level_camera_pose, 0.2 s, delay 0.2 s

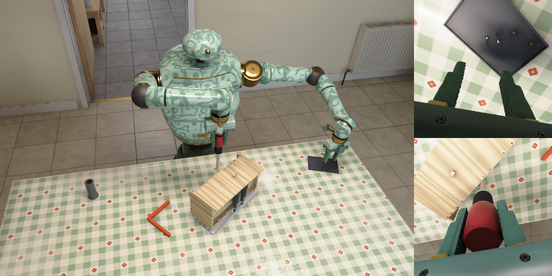R 57 964 1045, 0 100 -1, -98 0 -19, 36. L 609 1234 1232, -9 100 -1, 93 9 34, 45. Base. Camera 1318, 1 67 74, 100 -1 0
R514741511500600499402500481036 L652808558491600499593509534045 B500500500

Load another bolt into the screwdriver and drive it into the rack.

R514741511500600499402500481000 L652809558491600499594509534043
